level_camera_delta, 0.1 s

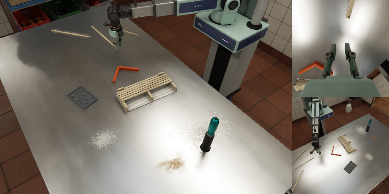R -176 929 1261, 4 100 4, 63 -6 78, 26. Base. Camera 987, 0 75 66, 100 0 0

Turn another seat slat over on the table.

R473505546497517504500
